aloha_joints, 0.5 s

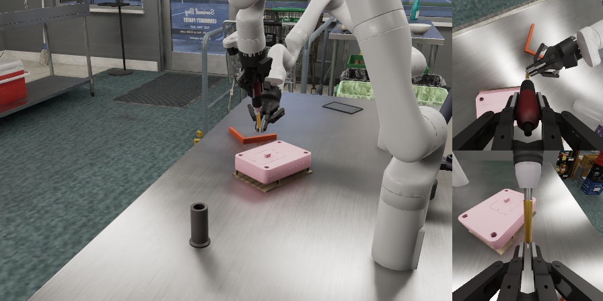R joints -41 64 -52 111 -22 30 119, 476 -135 97, 0 84 -55, 100 0 1, 10. L joints 27 27 -4 89 -25 52 13, 475 -38 246, 2 -44 -90, -50 -78 37, 29. Camera 152 1186 579, 29 -87 -39, -95 -32 0
[0.465, 0.468, -0.074, 1.561, -0.444, 0.908, 0.236, 0.34, -0.720, 1.119, -0.907, 1.934, -0.386, 0.517, 2.073, 0.12]

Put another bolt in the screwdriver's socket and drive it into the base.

[0.491, 0.441, -0.057, 1.538, -0.404, 0.954, 0.186, 0.00, -0.756, 1.076, -0.893, 1.930, -0.396, 0.577, 2.065, 0.12]
